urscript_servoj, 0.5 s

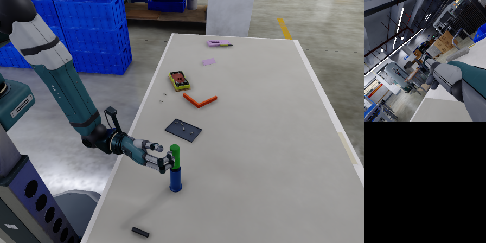R joints 104 51 114 -75 90, -66 -638 1057, 39 -92 0, -92 -39 0, 0, tips 64 96 80, 23 80 105, 5 84 111. Torso joints 710. Base. Camera -520 -728 1551, 74 10 -66, 13 -99 0
servoj([1.8181, 0.8965, 1.9833, -1.3071, 1.5717])
rq_move(255)
set_thumb([0.064, 0.096, 0.080])
set_index([0.023, 0.080, 0.105])
set_middle([0.005, 0.084, 0.111])
set_torso([0.710])
set_base([0.000, 0.000, 0.0000])

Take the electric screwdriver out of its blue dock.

servoj([1.8118, 1.0813, 1.8892, -1.3969, 1.5711])
set_base([0.000, 0.000, -0.0001])
